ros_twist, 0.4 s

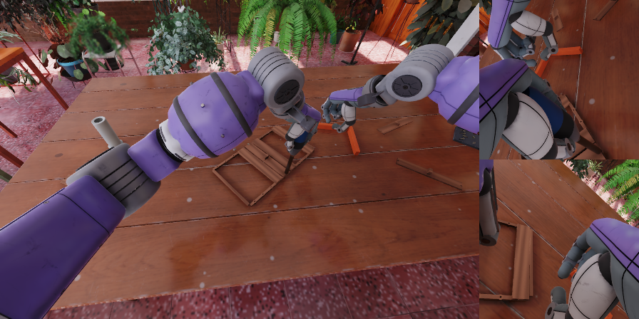R 571 -297 134, 0 0 -100, 98 21 0, 5, tips 17 33 107, 18 61 108, 7 44 74, -10 40 66. L 504 -177 140, 1 2 -100, -52 86 1, 27, tips 15 -27 123, 20 -69 125, 4 -69 124, -12 -67 122. Base. Head -5 50. Camera 181 -6 480, 64 -5 -77, -8 -100 0

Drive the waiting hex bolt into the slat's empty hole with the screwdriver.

right_twist: {linear: {x: 0.000, y: 0.000, z: 0.000}, angular: {x: 0.00, y: 0.00, z: 0.00}}
right_gripper: {position: 0.005}
right_thumb: {thumb_x: 0.000, thumb_y: 0.000, thumb_z: 0.000}
right_index: {index_x: 0.000, index_y: 0.000, index_z: 0.000}
right_middle: {middle_x: 0.000, middle_y: 0.000, middle_z: 0.000}
right_ring: {ring_x: 0.000, ring_y: 0.000, ring_z: 0.000}
left_twist: {linear: {x: 0.000, y: 0.001, z: -0.010}, angular: {x: 0.00, y: 0.00, z: 0.00}}
left_gripper: {position: 0.013}
left_thumb: {thumb_x: 0.000, thumb_y: 0.000, thumb_z: 0.000}
left_index: {index_x: 0.000, index_y: 0.000, index_z: 0.000}
left_middle: {middle_x: 0.000, middle_y: 0.000, middle_z: 0.000}
left_ring: {ring_x: 0.000, ring_y: 0.000, ring_z: 0.000}
cmd_vel: {linear: {x: 0.000, y: 0.000}, angular: {z: 0.000}}
head: {pan: 0.00, tilt: 0.00}
